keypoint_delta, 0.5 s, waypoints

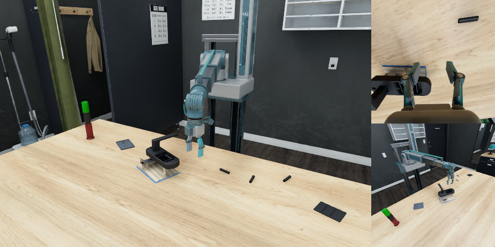R 33 516 1009, -1 100 0, 66 1 -75, 60. Base. Camera 1378, -1 35 93, 100 2 0

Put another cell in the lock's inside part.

R621546490497501496506501504 B500500500
